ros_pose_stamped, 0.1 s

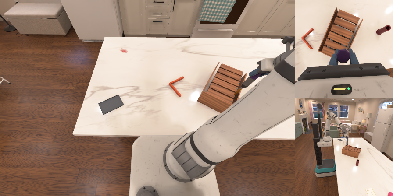R 419 -374 298, 40 -3 -91, -9 -100 0, 30. Base. Head 0 58. Camera -7 150 759, 53 0 -85, 0 -100 0
pose: {position: {x: 0.4189, y: -0.3738, z: 0.2976}, orientation: {x: 0.977, y: -0.046, z: 0.206, w: 0.008}}
gripper: {position: 0.0300}
base: {forward: 0.0000, left: 0.0000, turn_left: 0.000}
head: {pan: 0.001, tilt: 1.010}

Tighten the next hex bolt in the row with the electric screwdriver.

pose: {position: {x: 0.4190, y: -0.3737, z: 0.2954}, orientation: {x: 0.977, y: -0.046, z: 0.207, w: 0.008}}
gripper: {position: 0.0000}
base: {forward: -0.0002, left: 0.0000, turn_left: 0.000}
